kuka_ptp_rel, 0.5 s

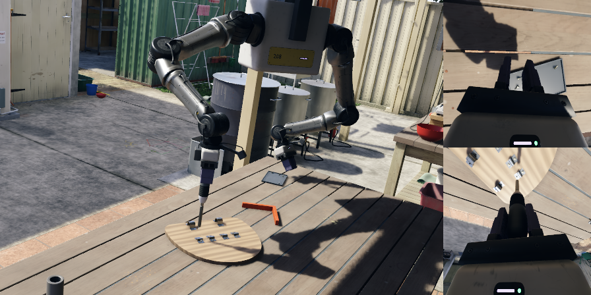R joints 54 65 -85 87 75 -63 -45, 464 -469 231, 0 -1 -100, 94 -35 0, 31. L joints -6 31 -109 97 -42 -98 -38, -33 175 56, 56 24 -79, 43 -90 3, 24. Torso joints 570. Base. Camera 1803 -1072 801, -86 41 -30, 39 91 13

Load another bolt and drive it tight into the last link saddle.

R: PTP_REL {A1 -0.03, A2 0.12, A3 -0.02, A4 0.14, A5 -0.01, A6 -0.01, A7 0.03}
R: GRIP(0.0)
L: PTP_REL {A1 -1.86, A2 -4.42, A3 0.12, A4 -5.49, A5 -1.89, A6 -3.27, A7 -0.57}
